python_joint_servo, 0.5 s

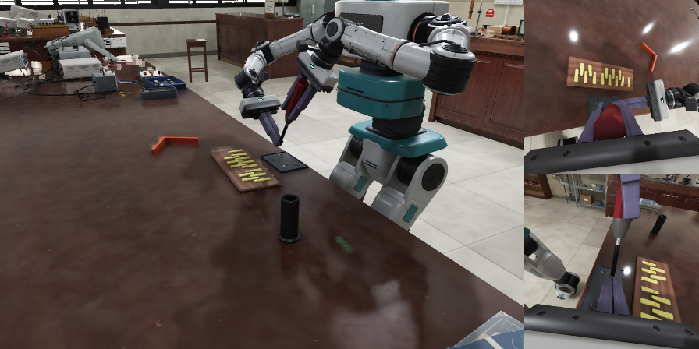R joints 58 49 -78 105 -71 47 -59, 402 -26 68, -7 78 -62, 100 9 0, 1. L joints 80 47 -75 131 -105 72 -87, 406 51 185, 30 -44 -85, 8 -88 48, 33. Torso joints 323. Base. Camera 973 1037 489, -40 -82 -40, -90 44 0
right.servo_j([1.009, 0.855, -1.368, 1.837, -1.234, 0.828, -1.031])
right.gripper.move(0.001)
left.servo_j([1.388, 0.814, -1.304, 2.281, -1.836, 1.260, -1.522])
left.gripper.move(0.033)
torso.move(0.323)
base.move(0.000, 0.000, 0.000)

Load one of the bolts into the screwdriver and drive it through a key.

right.servo_j([1.002, 0.855, -1.366, 1.838, -1.232, 0.820, -1.039])
right.gripper.move(0.015)
left.servo_j([1.387, 0.813, -1.305, 2.281, -1.835, 1.258, -1.522])
left.gripper.move(0.000)
